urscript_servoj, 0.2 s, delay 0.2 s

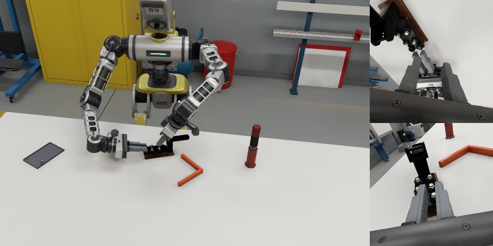R joints 45 21 -41 56 -60 81 -91, 501 -37 57, -17 97 -19, 98 18 -1, 13. L joints 96 14 -104 46 -47 82 95, 560 50 148, -19 -46 -87, 93 -37 0, 32. Torso joints 325. Base. Camera 1684 150 1055, -81 -1 -59, -3 100 2
servoj([0.7861, 0.3611, -0.7156, 0.9847, -1.0459, 1.4174, -1.5921]) # right
rq_move(224) # right
servoj([1.6834, 0.2475, -1.8147, 0.8058, -0.8188, 1.4249, 1.6643]) # left
rq_move(181) # left
set_torso([0.325])
set_base([0.000, 0.000, 0.0000])

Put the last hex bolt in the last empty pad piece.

servoj([0.8280, 0.4623, -0.7542, 1.0540, -1.0415, 1.4191, -1.2476]) # right
set_base([0.000, 0.000, 0.0003])
